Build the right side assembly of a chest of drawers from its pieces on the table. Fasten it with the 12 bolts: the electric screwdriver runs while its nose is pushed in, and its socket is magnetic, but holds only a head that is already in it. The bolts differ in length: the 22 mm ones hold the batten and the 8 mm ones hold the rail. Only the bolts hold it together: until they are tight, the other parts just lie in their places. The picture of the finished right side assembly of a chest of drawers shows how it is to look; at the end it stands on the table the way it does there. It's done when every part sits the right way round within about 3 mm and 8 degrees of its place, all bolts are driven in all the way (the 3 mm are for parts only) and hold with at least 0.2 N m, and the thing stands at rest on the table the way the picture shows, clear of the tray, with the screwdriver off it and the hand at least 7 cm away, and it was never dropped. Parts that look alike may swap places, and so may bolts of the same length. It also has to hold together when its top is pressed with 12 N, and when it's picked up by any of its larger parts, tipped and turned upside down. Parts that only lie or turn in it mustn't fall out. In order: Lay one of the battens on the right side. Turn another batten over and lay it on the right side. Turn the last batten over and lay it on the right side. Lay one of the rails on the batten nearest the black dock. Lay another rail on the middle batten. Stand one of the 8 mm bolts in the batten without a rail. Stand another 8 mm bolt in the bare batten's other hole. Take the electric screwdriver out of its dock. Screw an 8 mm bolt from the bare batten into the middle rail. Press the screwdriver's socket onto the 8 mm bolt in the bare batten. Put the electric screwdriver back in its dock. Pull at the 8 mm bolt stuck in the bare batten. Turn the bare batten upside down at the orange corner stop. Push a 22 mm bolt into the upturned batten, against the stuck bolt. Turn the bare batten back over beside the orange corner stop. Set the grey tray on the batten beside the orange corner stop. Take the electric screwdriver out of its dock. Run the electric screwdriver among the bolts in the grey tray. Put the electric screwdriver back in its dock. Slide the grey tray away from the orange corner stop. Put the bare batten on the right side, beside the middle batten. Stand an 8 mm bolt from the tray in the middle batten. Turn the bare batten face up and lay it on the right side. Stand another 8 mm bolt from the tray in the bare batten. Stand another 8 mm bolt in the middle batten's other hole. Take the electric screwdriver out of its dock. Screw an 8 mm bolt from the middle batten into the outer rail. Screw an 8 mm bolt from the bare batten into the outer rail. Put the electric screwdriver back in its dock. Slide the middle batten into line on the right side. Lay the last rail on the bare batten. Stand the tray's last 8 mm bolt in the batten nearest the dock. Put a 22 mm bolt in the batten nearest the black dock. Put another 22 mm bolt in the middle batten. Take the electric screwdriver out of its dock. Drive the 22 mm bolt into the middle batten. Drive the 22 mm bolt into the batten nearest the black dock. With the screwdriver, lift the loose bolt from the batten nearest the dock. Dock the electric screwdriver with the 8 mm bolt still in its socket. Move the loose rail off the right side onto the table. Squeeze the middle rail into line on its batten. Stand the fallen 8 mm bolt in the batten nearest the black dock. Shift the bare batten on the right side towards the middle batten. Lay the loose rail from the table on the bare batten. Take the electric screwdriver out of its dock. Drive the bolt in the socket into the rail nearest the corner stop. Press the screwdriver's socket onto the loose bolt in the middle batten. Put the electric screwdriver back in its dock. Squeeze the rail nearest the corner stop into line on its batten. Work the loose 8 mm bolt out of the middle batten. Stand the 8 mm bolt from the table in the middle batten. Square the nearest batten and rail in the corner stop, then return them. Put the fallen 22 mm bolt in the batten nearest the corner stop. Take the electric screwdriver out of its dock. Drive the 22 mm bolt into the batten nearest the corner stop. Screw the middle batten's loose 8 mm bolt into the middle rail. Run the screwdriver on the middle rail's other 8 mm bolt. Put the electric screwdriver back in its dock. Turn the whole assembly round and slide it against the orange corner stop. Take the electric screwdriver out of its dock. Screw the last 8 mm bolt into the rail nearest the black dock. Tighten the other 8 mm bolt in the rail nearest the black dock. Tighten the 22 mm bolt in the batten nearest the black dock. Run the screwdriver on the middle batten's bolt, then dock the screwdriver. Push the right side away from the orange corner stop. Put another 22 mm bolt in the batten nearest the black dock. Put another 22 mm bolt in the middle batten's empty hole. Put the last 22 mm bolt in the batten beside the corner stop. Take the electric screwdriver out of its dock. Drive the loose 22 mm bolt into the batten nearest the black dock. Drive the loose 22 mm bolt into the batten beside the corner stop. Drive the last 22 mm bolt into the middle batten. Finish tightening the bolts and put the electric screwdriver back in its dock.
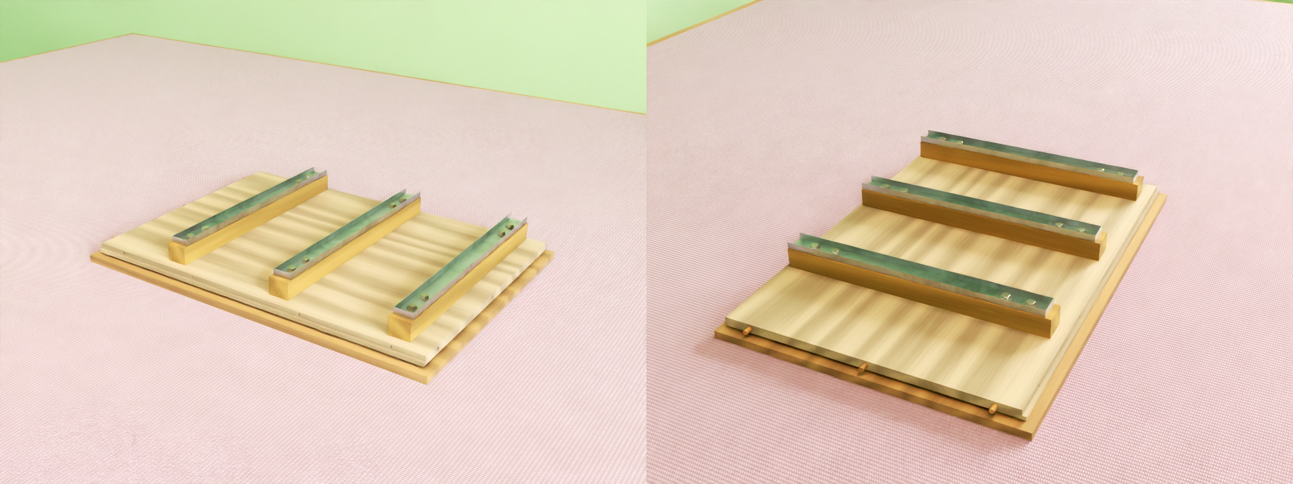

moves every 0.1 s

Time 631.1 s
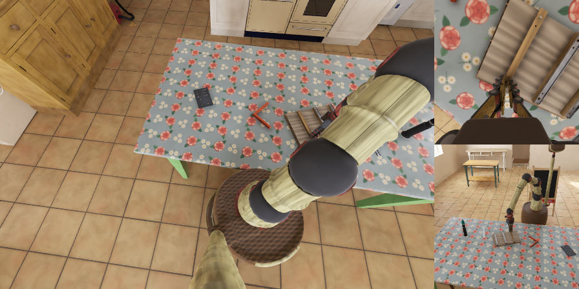C566 R633705356497600502574501568006e587555308

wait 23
R500498499
R500497498
R500496496
R500497495
R500499495
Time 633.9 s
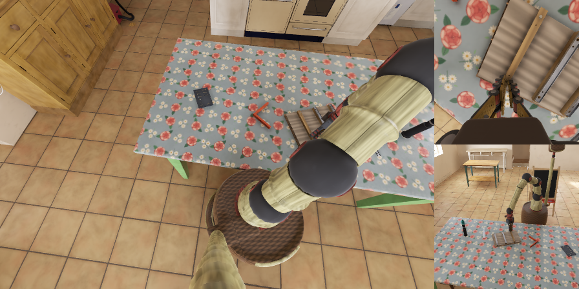C566 R633705355497600502573501568006e587555308

R501500496
R501500497
R500500498
R499500499
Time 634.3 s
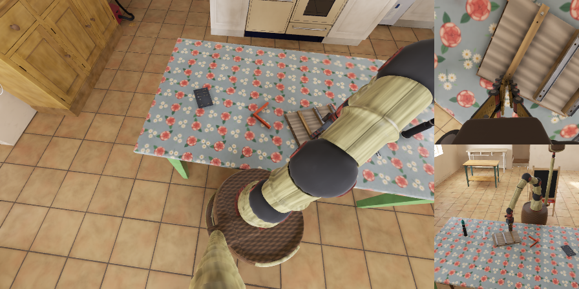C566 R634706354497600502574501568006e588555307

R499500499
hold
R500499499
hold
hold
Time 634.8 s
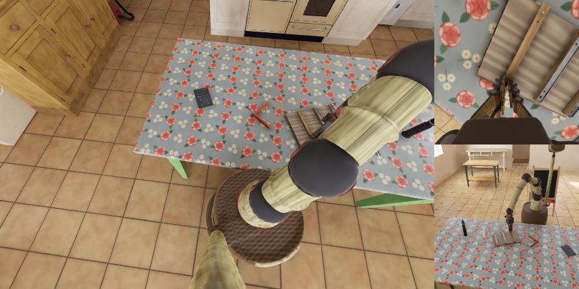C566 R634706354497600502573501568006e588555308

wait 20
R499498499500500500505
hold
hold
hold
